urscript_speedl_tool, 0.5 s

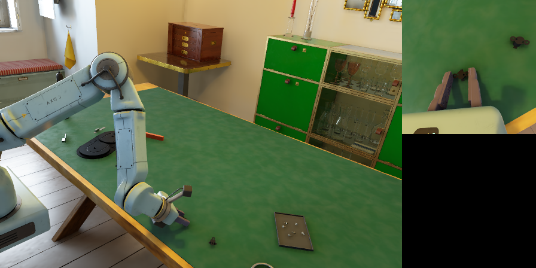R 3 624 738, 70 64 32, 42 0 -91, 30. Base. Camera 640, 3 42 91, 100 -8 0

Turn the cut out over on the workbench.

speedl(in_tool([0.003, 0.000, -0.004, 0.00, -0.01, 0.00]), a=5)
rq_move(255)
set_base([0.000, 0.000, 0.000])
